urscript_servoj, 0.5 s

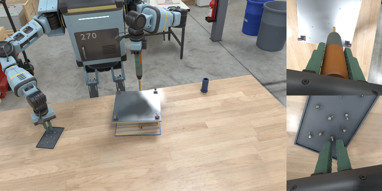R joints 91 47 -110 82 -97 59 19, 490 -331 26, 0 0 -100, 35 -94 0, 10. L joints 110 38 -79 98 -84 103 -46, 479 189 364, 0 0 -100, -96 29 0, 34. Torso joints 486. Base. Camera 1445 56 927, -77 12 -62, 18 98 -4
servoj([1.5847, 0.8119, -1.9203, 1.4377, -1.6912, 1.0243, 0.3325]) # right
rq_move(232) # right
servoj([1.9227, 0.6681, -1.3794, 1.7125, -1.4637, 1.8050, -0.7977]) # left
rq_move(175) # left
set_torso([0.486])
set_base([0.000, 0.000, 0.0000])

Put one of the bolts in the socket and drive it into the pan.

servoj([1.5728, 0.8033, -1.9204, 1.4257, -1.6944, 1.0155, 0.3314]) # right
servoj([1.9236, 0.6677, -1.3789, 1.7126, -1.4634, 1.8062, -0.7966]) # left
rq_move(253) # left
